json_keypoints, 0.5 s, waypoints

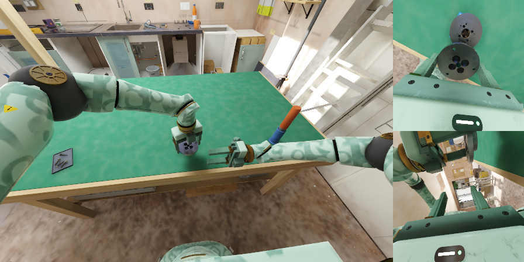R 417 -91 123, -1 100 1, -1 1 -100, 56. L 507 -10 81, 0 0 -100, 37 -93 0, 90. Base. Camera 168 -9 554, 67 -7 -74, -11 -99 0
{"right": {"points": [418.2, -210.6, 121.2, 417.4, -91.1, 160.5, 417.0, -90.2, 84.8]}, "left": {"points": [507.6, -10.5, 201.2, 527.4, -61.1, 81.0, 487.3, 41.0, 81.4]}, "base": [0.0, 0.0, 0.000]}

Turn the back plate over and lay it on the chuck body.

{"right": {"points": [418.0, -210.5, 121.3, 417.2, -91.0, 160.5, 416.8, -90.0, 84.9]}, "left": {"points": [523.9, -5.4, 200.1, 542.0, -51.2, 79.9, 505.6, 41.2, 80.3]}, "base": [0.1, -0.1, 0.000]}
